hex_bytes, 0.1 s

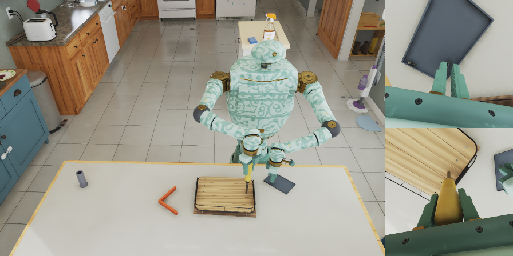R 235 1095 1087, 0 100 0, 75 0 66, 34. L 395 1269 1187, 0 100 0, -41 0 -91, 10. Base. Camera 1305, -2 60 80, 100 4 0

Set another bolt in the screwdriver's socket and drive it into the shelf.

800801811800800800FF5800800800800800800E92800800800
